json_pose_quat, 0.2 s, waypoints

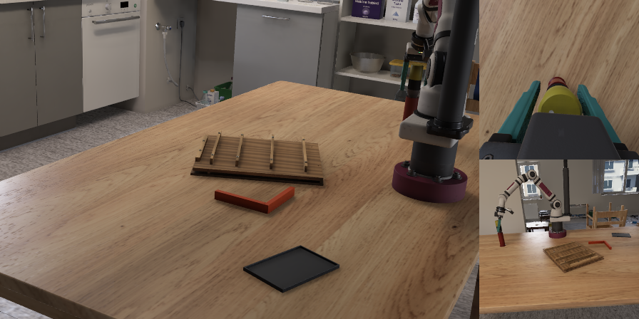R 182 -464 143, 11 -29 -95, -93 -36 0, 56. Camera -309 1556 567, 44 -84 -32, -87 -49 6
{"arm": {"position": [0.182, -0.464, 0.143], "rotation": [0.091, 0.816, -0.556, 0.131], "gripper": 0.056}}

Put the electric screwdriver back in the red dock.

{"arm": {"position": [0.181, -0.462, 0.147]}}
